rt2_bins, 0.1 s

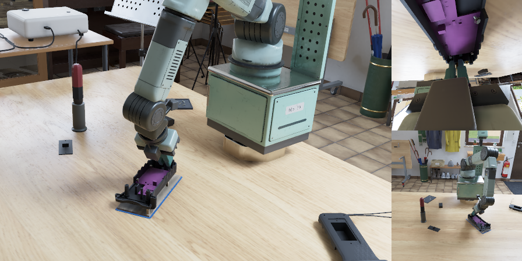R 348 15 825, -51 -30 -81, 53 -85 -1, 9. Camera 1019 914 1405, -59 -70 -40, -78 63 6

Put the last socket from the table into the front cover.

0 128 128 127 128 128 128 255
